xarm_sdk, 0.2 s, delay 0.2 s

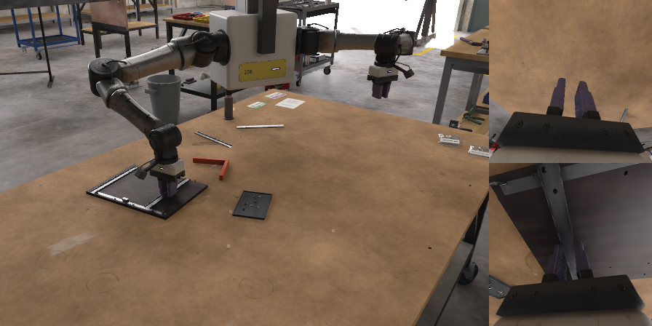R 396 -501 29, 0 0 -100, -82 -57 0, 18. L 429 290 249, 1 0 -100, 0 -100 0, 20. Base. Camera 1579 -865 705, -80 42 -43, 46 89 2
right.set_servo_cartesian([396.1, -500.9, 29.0, -179.9, -0.1, -55.3])
right.set_gripper_position(160)
left.set_servo_cartesian([429.5, 289.8, 248.6, -179.8, -0.4, -0.2])
left.set_gripper_position(179)
base.move(0.0, 0.0, 0.0)

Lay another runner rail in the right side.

right.set_servo_cartesian([397.3, -501.3, 26.0, -179.9, -0.1, -55.3])
right.set_gripper_position(86)
left.set_servo_cartesian([429.6, 289.9, 248.8, -179.8, -0.4, -0.2])
base.move(0.1, 0.1, 0.0)
